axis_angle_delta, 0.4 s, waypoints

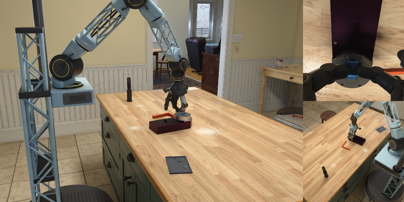R 673 -69 862, 3 0 -100, -13 99 0, 12, tips 0 -20 158, 30 95 177, 0 16 160, -30 95 176. Camera -14 -1526 1362, 32 91 -26, 94 -33 0

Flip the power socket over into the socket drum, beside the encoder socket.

position: -0.2 0.0 -0.6; gripper: 0.0; thumb: 0.0 0.3 -0.2; index: 0.0 0.0 0.0; middle: 0.0 -0.6 -0.3; ring: 0.0 0.0 0.0
